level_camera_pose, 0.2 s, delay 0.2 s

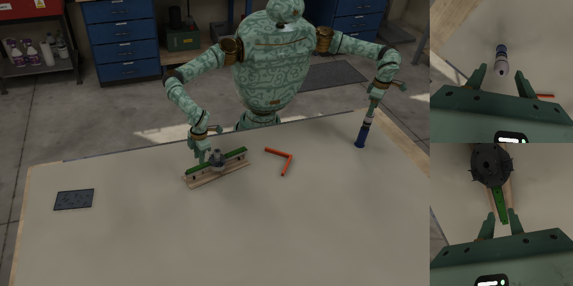R -64 1038 1073, -1 100 -1, 51 0 -86, 29. L 698 945 1290, 0 100 0, -57 0 -82, 62. Base. Camera 1159, 0 66 75, 100 0 0
R484760518499600499551500414029 L675736572500600500443500418062 B500500500

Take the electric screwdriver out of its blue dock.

L675749573
